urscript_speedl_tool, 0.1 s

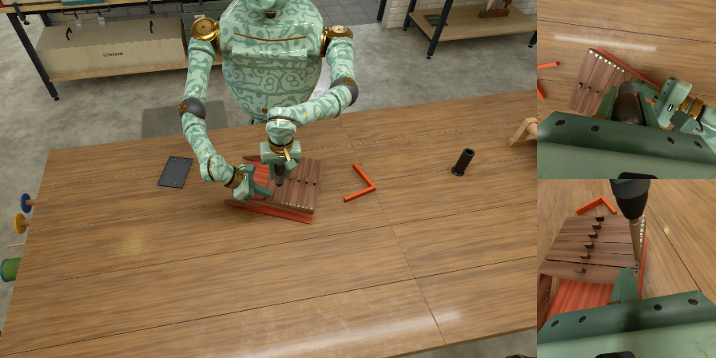R -4 976 756, 77 64 5, 7 0 -100, 0. L 35 855 734, 0 100 0, -100 0 -7, 34. Base. Camera 1068, 0 77 64, 100 0 0

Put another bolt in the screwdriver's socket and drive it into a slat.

speedl(in_tool([0.000, 0.000, 0.000, 0.00, 0.00, 0.00]), a=5) # right
rq_move(246) # right
speedl(in_tool([-0.001, 0.000, -0.014, 0.00, 0.00, 0.00]), a=5) # left
rq_move(255) # left
set_base([0.000, 0.000, 0.00])
